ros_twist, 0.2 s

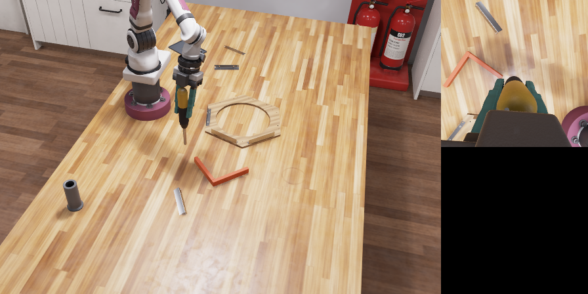R 224 -249 210, -9 -21 -97, -97 26 3, 31. Camera 603 -1361 1107, -17 73 -66, 97 25 2

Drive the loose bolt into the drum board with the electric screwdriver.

twist: {linear: {x: 0.144, y: 0.173, z: -0.021}, angular: {x: -0.10, y: 0.02, z: -0.11}}
gripper: {position: 0.000}
